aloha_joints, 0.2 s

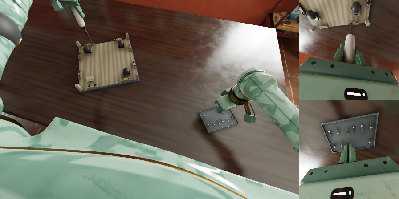R joints 40 40 -50 108 91 -121 54, 425 -217 792, -1 0 -100, -60 80 0, 3. L joints 77 46 -46 45 88 -95 30, 643 527 947, 31 5 -95, -17 99 -1, 30. Torso joints 307. Base. Camera 138 18 1321, 42 13 -90, 29 -96 0
[1.340, 0.796, -0.808, 0.789, 1.538, -1.665, 0.531, 0.27, 0.703, 0.691, -0.868, 1.886, 1.597, -2.120, 0.950, 0.02, 0.307, 0.000, 0.000, 0.000]

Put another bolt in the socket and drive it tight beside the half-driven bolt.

[1.340, 0.797, -0.810, 0.793, 1.537, -1.669, 0.536, 0.00, 0.702, 0.692, -0.868, 1.887, 1.596, -2.119, 0.949, 0.05, 0.308, 0.000, 0.000, 0.000]
